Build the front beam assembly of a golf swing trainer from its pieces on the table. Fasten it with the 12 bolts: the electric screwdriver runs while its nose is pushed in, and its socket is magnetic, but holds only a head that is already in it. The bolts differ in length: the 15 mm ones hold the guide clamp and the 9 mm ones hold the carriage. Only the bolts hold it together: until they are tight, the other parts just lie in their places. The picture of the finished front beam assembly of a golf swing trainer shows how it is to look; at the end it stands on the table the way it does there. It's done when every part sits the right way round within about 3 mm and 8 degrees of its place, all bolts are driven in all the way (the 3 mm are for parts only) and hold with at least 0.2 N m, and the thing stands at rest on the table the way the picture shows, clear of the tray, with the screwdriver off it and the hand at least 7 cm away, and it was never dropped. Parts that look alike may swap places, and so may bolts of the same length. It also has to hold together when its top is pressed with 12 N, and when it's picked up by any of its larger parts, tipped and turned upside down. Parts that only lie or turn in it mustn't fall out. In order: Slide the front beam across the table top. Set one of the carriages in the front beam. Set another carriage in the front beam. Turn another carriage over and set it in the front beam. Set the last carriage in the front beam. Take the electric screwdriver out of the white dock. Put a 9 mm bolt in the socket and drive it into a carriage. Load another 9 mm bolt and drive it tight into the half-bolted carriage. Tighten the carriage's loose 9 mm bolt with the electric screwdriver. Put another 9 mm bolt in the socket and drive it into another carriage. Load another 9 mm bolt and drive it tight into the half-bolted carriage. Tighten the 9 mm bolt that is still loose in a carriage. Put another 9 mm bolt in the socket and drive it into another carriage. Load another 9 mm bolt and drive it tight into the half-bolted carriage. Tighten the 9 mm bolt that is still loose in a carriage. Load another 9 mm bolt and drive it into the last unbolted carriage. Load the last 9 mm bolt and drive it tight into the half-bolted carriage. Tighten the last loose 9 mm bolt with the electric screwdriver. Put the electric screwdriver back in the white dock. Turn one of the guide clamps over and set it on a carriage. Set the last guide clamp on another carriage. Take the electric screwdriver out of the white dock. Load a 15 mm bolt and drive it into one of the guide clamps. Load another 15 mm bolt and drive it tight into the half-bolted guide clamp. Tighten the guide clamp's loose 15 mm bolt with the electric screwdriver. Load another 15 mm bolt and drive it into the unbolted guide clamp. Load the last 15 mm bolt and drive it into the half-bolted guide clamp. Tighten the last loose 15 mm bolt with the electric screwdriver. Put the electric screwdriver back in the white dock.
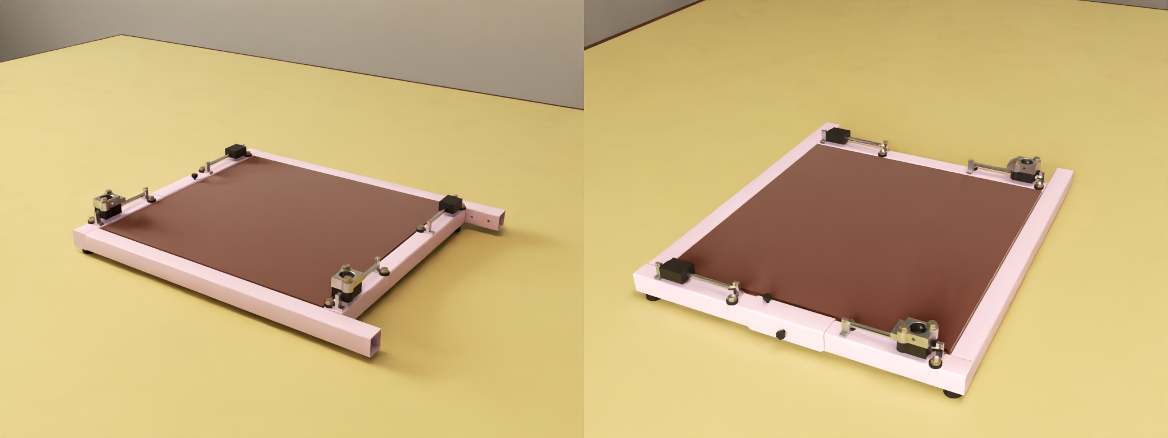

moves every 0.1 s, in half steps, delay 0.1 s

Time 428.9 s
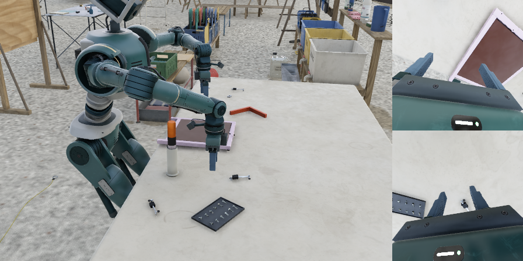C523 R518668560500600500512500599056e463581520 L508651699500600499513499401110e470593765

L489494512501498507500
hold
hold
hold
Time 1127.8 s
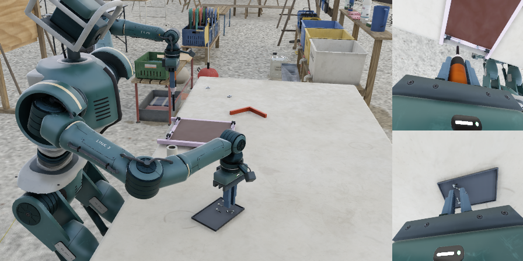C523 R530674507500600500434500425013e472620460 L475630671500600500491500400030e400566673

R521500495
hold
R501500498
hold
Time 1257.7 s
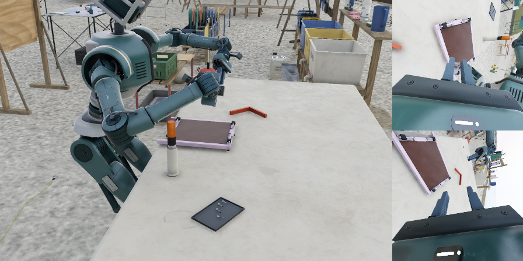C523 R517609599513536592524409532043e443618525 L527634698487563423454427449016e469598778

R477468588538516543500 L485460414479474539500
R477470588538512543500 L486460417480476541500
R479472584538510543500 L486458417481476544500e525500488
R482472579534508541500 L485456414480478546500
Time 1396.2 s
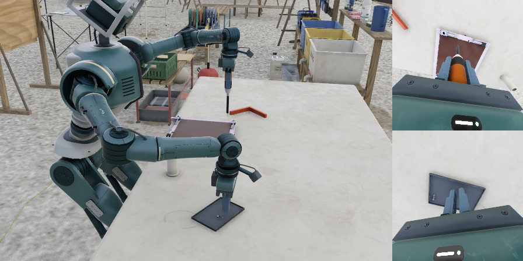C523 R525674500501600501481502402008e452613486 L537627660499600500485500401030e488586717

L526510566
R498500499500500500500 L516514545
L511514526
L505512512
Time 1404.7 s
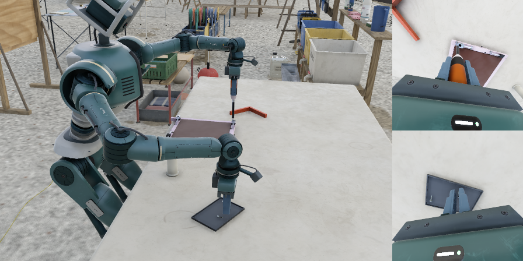C523 R525674500501600500482500402008e452613486 L543639673500600500485500401030e486594721

R500500500 L500502500500500500500
L498500499
hold
hold
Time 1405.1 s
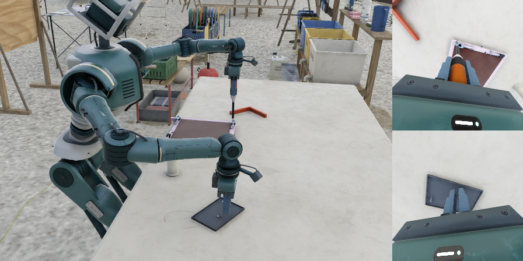C523 R525674500501600500482500402008e452614486 L542639673500600500485500401030e486597721

hold
L503502499
L502502501
hold
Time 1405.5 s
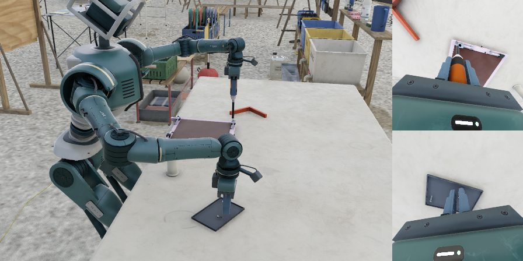C523 R525674500501600500482500402008e452614486 L543639673500600500485500401030e486597720

hold
L498502499
hold
L499500497
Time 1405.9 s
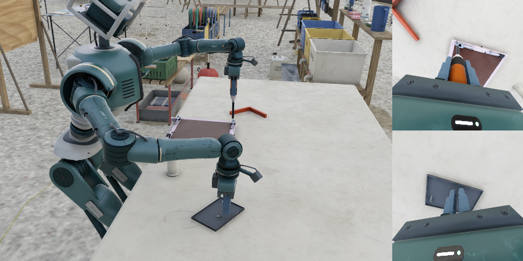C523 R525674500501600500482500402008e452614486 L542639673500600501485501401030e486597721

hold
L501500498
L503502499
L504500502
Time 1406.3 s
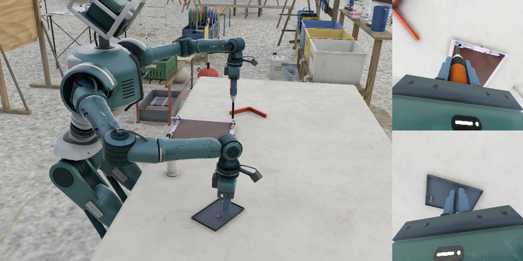C523 R525674500501600500482500402008e452614486 L543639673499600501485501401030e486597720

hold
hold
L502502501
hold
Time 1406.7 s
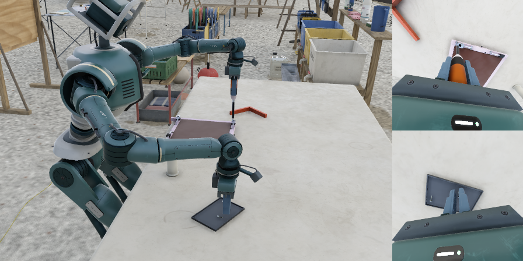C523 R525674500501600500482500402008e452614486 L543639673499600500485500401030e486597720

hold
hold
hold
hold
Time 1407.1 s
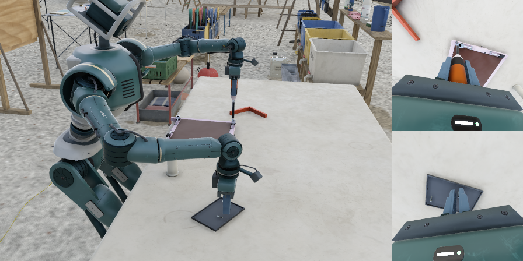C523 R525674500501600500482500402008e452614486 L543639674499600500485500401030e486597720

Le506544494
hold
L496500498
L493498496
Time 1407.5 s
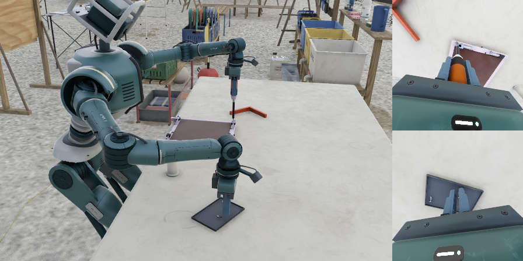C523 R525674500501600500482500402008e452616486 L543639673500600501485501401030e487603720

hold
hold
hold
hold
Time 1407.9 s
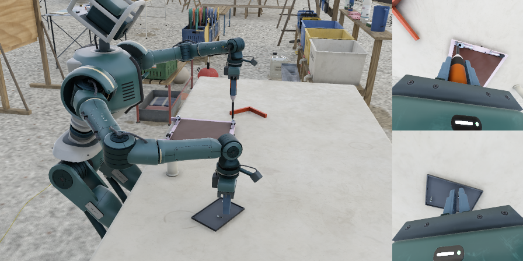C523 R525674500501600500482500402008e452616486 L542639673500600501485501401030e487602720

hold
hold
hold
hold
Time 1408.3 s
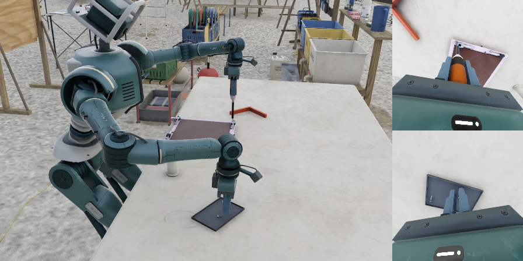C523 R525674500501600500482500402008e452616486 L542639673500600501485501401030e487602720

L500500500
L502500501
hold
L502502501
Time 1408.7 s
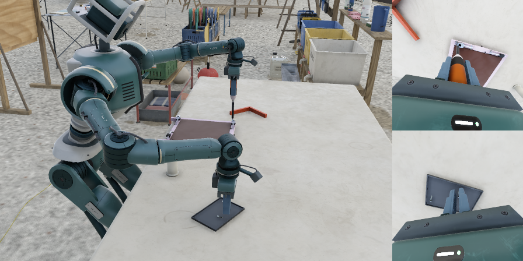C523 R525674500501600500482500402008e452616486 L542639673500600500485500401030e487602720

hold
L500500500
hold
L501502498
hold
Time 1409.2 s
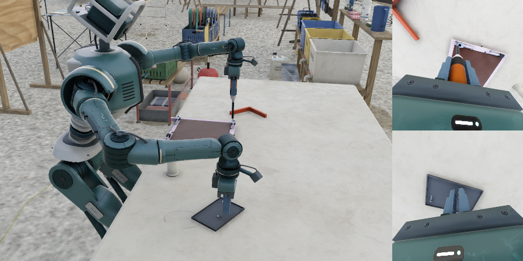C523 R525674500501600500482500402008e452616486 L542639673500600500485500401030e487603720

L503500499
hold
L504500502
L502500501
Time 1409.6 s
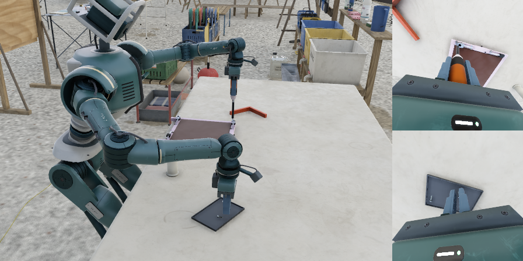C523 R525674500501600500482500402008e452616486 L543640673499600501485500401030e487603719

L500500500
L498500499
L498500499
L498502499
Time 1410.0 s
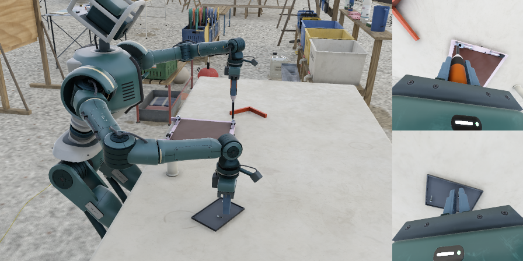C523 R525674500501600500482500402008e452616486 L542640673500600501485501401030e487603720

L499502497
hold
L503500499
hold
